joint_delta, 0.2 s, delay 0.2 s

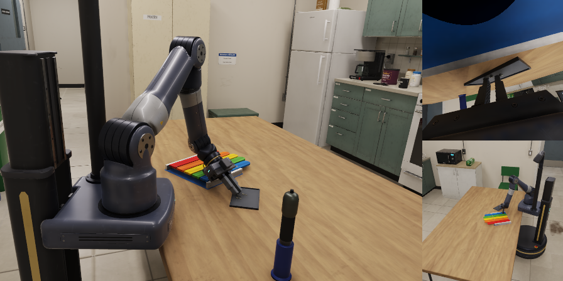R joints -61 58 100 -64 59 -25, 383 229 23, 60 -52 -61, 65 76 0, 13. Torso joints 472. Base. Camera 234 -770 522, 5 95 -30, 100 -4 4

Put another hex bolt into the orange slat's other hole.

R499508498497499506499 B500500500
